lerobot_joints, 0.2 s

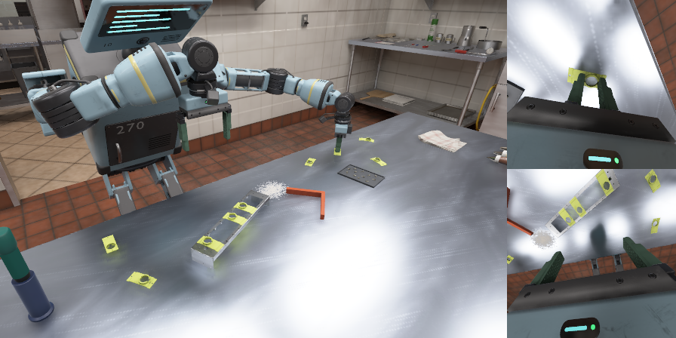R joints 130 3 -74 77 -85 108 -103, 496 38 279, 0 0 -100, 0 -100 0, 110. L joints 63 81 -40 59 87 -80 13, 390 733 15, 0 0 -100, -62 78 0, 25. Torso joints 356. Base. Camera 1145 -293 601, -70 52 -49, 60 80 0
{"right_j1.pos": 129.9, "right_j2.pos": 2.6, "right_j3.pos": -73.6, "right_j4.pos": 77.1, "right_j5.pos": -84.5, "right_j6.pos": 108.3, "right_j7.pos": -103.3, "right_grip.pos": 100, "left_j1.pos": 62.6, "left_j2.pos": 81.1, "left_j3.pos": -39.8, "left_j4.pos": 59.3, "left_j5.pos": 87.3, "left_j6.pos": -79.6, "left_j7.pos": 13.2, "left_grip.pos": 23, "t1.pos": 355.7, "forward.pos": 0.0, "left.pos": 0.0, "turn_left.pos": 0.0}

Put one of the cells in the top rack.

{"right_j1.pos": 129.1, "right_j2.pos": 5.0, "right_j3.pos": -76.0, "right_j4.pos": 79.9, "right_j5.pos": -83.5, "right_j6.pos": 106.0, "right_j7.pos": -103.1, "right_grip.pos": 100, "left_j1.pos": 62.2, "left_j2.pos": 80.9, "left_j3.pos": -40.1, "left_j4.pos": 59.3, "left_j5.pos": 87.0, "left_j6.pos": -79.4, "left_j7.pos": 13.5, "left_grip.pos": 19, "t1.pos": 365.3, "forward.pos": 0.0, "left.pos": 0.1, "turn_left.pos": 0.0}
